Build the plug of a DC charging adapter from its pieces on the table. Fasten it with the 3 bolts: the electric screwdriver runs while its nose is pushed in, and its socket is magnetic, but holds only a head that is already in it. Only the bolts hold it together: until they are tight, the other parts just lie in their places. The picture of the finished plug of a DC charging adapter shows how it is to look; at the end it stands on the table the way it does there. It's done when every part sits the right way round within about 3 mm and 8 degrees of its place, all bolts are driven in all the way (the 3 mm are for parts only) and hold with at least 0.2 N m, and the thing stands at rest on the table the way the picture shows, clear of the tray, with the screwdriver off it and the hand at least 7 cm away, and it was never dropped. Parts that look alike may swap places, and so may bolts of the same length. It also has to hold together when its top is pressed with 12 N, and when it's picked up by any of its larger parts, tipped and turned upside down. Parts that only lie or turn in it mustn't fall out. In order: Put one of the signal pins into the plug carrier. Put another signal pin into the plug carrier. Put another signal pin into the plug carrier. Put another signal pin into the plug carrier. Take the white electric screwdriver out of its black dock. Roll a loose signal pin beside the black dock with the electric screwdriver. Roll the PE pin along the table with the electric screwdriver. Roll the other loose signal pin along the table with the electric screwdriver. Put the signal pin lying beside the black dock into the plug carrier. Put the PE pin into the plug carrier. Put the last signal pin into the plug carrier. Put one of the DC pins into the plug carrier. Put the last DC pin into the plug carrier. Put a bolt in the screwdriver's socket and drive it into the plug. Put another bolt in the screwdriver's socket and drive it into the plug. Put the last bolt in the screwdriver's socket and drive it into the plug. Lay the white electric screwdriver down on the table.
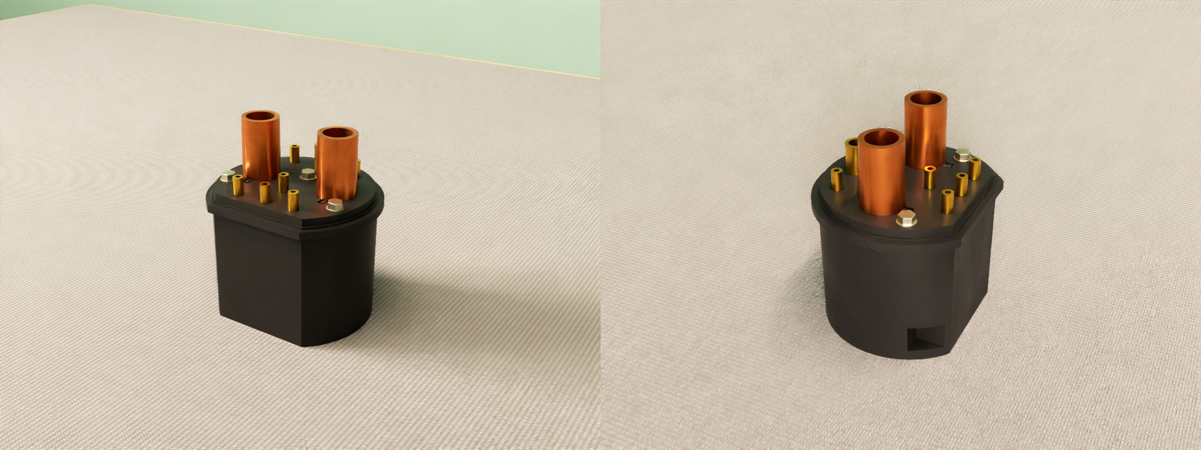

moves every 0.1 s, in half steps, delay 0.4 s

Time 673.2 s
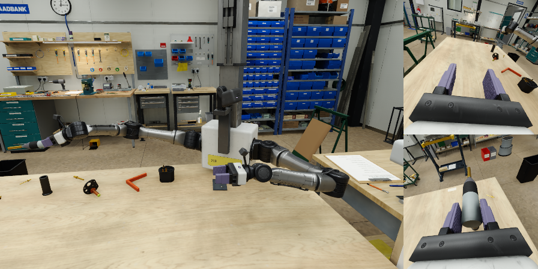C519 R296603531406533498497500600037e387607596 L508608453400500492492499600056e632625466

R470582533499510503500
R479588521499506503500
R486592508
R489594501501502502500e499522482
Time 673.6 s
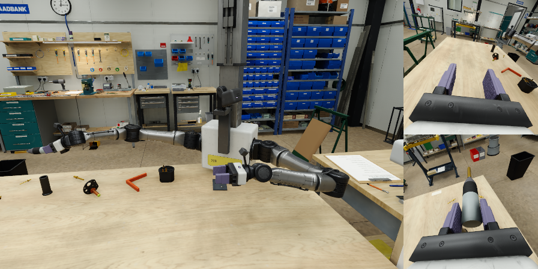C519 R286618544406533509509500600037e386613599 L508608453400500492492499600056e632625466

R492590498 Le500496500
R495578498
R499496498 L497500499
L497502499
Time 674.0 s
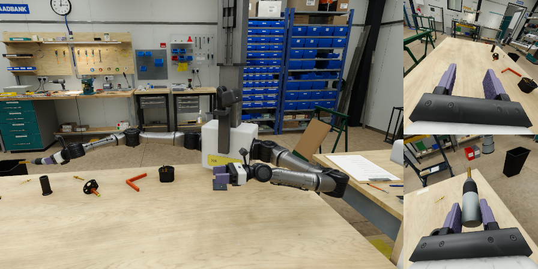C519 R281637549407533513514500599037e386619598 L508608453400500492492499600056e632625466

hold
hold
hold
hold
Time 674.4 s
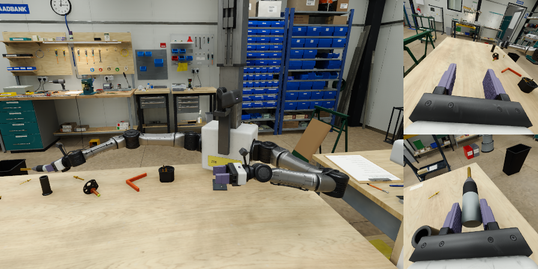C519 R281646549407533514515500599037e386621596 L507608453400500492492499600056e632625466

hold
hold
hold
hold
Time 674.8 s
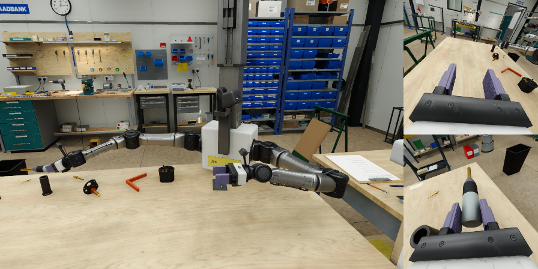C519 R281646549407533514515500599037e386621596 L507608453400500492492499600056e632625466

hold
hold
hold
hold
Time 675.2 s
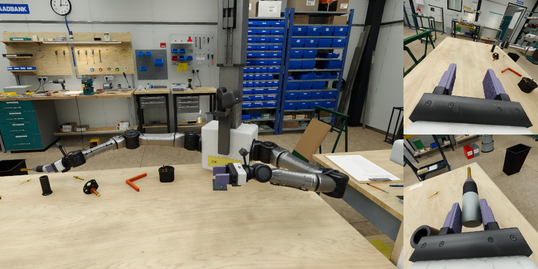C519 R281646549407533514515500599037e386621596 L507608453400500492492499600056e632625466

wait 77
R498496501 L500498500
R498486501e500488500 L500488500
R497468499e500470500 L498472501e500470500
R498454497e499458498 L497458499
R499452498e500454500 L499454498
R498460501e500460500 L499462498e500462500
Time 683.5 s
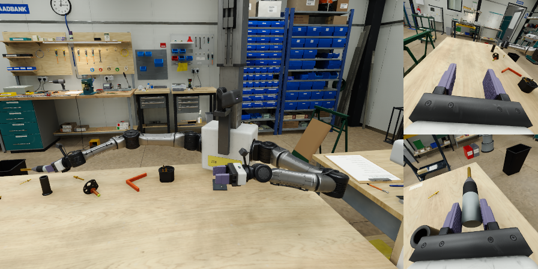C519 R281646549407533514515500599037e386621596 L508608453400500492492499600056e632625466

R498472501 L500474500
hold
hold
hold
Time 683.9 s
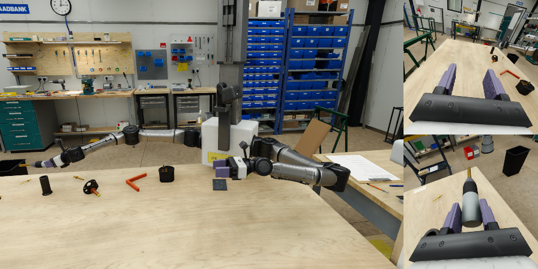C519 R281638548407533514515500599037e386613596 L507600453400499492492499600056e632617466

hold
hold
hold
hold
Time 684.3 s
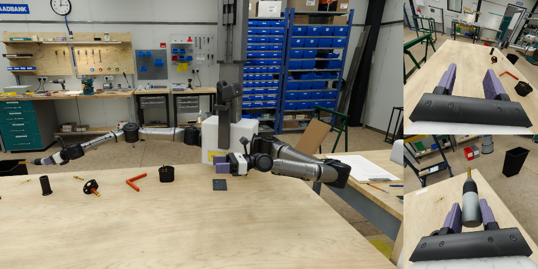C519 R281635549407533514515500599037e386610596 L508597453400500492492499600056e632614466

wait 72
R496500500
R488510500
R485528497
R487552498
R496570497
R505578502
